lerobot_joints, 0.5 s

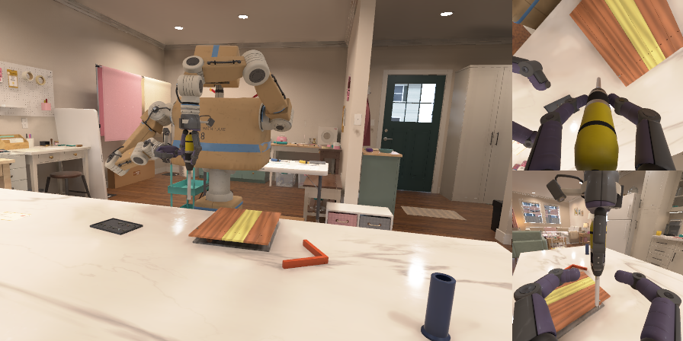R joints 23 36 -52 136 -5 -29 130, 372 -5 255, 58 82 -1, 82 -58 0, 47, tips 0 -32 130, 0 31 131. L joints 129 -8 -115 74 -71 43 46, 407 44 247, 0 -1 -100, 58 82 -1, 25, tips 0 22 145, 0 -20 146. Torso joints 445. Base. Camera 1327 492 378, -96 -23 -16, -24 97 4
{"right_j1.pos": 23.3, "right_j2.pos": 35.5, "right_j3.pos": -51.8, "right_j4.pos": 136.2, "right_j5.pos": -4.6, "right_j6.pos": -28.5, "right_j7.pos": 130.2, "right_grip.pos": 37, "right_thumb_x.pos": 0.0, "right_thumb_y.pos": -32.0, "right_thumb_z.pos": 130.2, "right_index_x.pos": 0.0, "right_index_y.pos": 31.3, "right_index_z.pos": 130.8, "left_j1.pos": 129.2, "left_j2.pos": -7.7, "left_j3.pos": -114.5, "left_j4.pos": 74.1, "left_j5.pos": -71.2, "left_j6.pos": 43.1, "left_j7.pos": 46.0, "left_grip.pos": 20, "left_thumb_x.pos": 0.0, "left_thumb_y.pos": 22.0, "left_thumb_z.pos": 145.5, "left_index_x.pos": 0.0, "left_index_y.pos": -19.9, "left_index_z.pos": 146.0, "t1.pos": 445.1, "forward.pos": 0.0, "left.pos": 0.0, "turn_left.pos": 0.0}

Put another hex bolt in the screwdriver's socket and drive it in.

{"right_j1.pos": 18.6, "right_j2.pos": 31.3, "right_j3.pos": -42.8, "right_j4.pos": 137.2, "right_j5.pos": -13.3, "right_j6.pos": -29.6, "right_j7.pos": 130.4, "right_grip.pos": 37, "right_thumb_x.pos": 0.0, "right_thumb_y.pos": -31.9, "right_thumb_z.pos": 130.2, "right_index_x.pos": 0.0, "right_index_y.pos": 31.1, "right_index_z.pos": 130.8, "left_j1.pos": 124.9, "left_j2.pos": -6.8, "left_j3.pos": -104.5, "left_j4.pos": 70.2, "left_j5.pos": -83.7, "left_j6.pos": 35.9, "left_j7.pos": 40.0, "left_grip.pos": 8, "left_thumb_x.pos": 0.0, "left_thumb_y.pos": -1.5, "left_thumb_z.pos": 135.7, "left_index_x.pos": 0.0, "left_index_y.pos": 13.9, "left_index_z.pos": 129.1, "t1.pos": 409.2, "forward.pos": 0.0, "left.pos": 0.0, "turn_left.pos": 0.0}
